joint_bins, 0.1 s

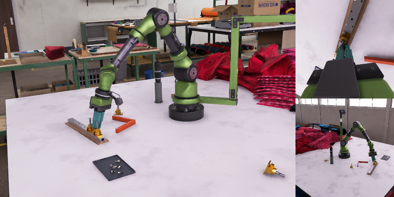R joints 22 29 -19 111 6 30 36, 350 -291 53, 18 -22 -96, -98 2 -19, 8. Camera 1450 399 540, -89 -36 -29, -37 93 -4

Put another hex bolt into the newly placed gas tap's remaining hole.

128 128 128 128 128 127 128 0
